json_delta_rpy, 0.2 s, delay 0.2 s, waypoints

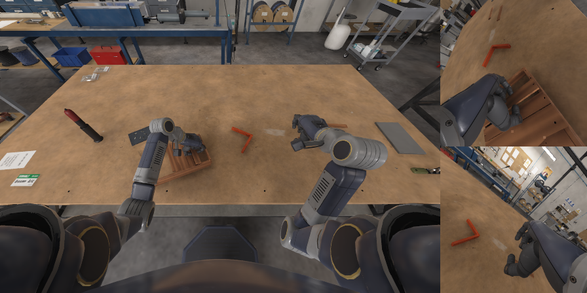R 449 -271 254, 34 0 -94, 94 0 34, 21, tips 17 22 106, 17 73 108, 6 43 74, -10 40 66, -21 39 60. L 496 128 49, -3 13 -99, -37 92 13, 13, tips 18 -28 106, 18 -66 107, 6 -45 63, -10 -43 56, -22 -42 51. Base. Head 0 55. Camera 105 0 669, 57 0 -82, 0 -100 0

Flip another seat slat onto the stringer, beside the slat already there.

{"right": {"rotation": {"roll": 0.7, "pitch": 0.1, "yaw": 0.3}, "thumb": {"thumb_x": 0.3, "thumb_y": 0.3, "thumb_z": 0.2}, "index": {"index_x": -0.2, "index_y": 0.0, "index_z": -0.1}, "middle": {"middle_x": 0.0, "middle_y": 0.0, "middle_z": 0.1}, "ring": {"ring_x": 0.0, "ring_y": -0.4, "ring_z": -0.3}, "little": {"little_x": 0.3, "little_y": 0.1, "little_z": -0.6}}, "left": {"position": {"x": -0.1, "y": 0.1, "z": 0.7}, "grip": 0.28, "thumb": {"thumb_x": -1.4, "thumb_y": 9.5, "thumb_z": 0.4}, "index": {"index_x": -1.4, "index_y": -9.4, "index_z": -0.1}, "middle": {"middle_x": 0.0, "middle_y": 0.6, "middle_z": 6.8}, "ring": {"ring_x": 0.0, "ring_y": 1.7, "ring_z": 5.7}, "little": {"little_x": 1.0, "little_y": 2.1, "little_z": 4.7}}, "head": {"pan": -0.3, "tilt": 0.2}}
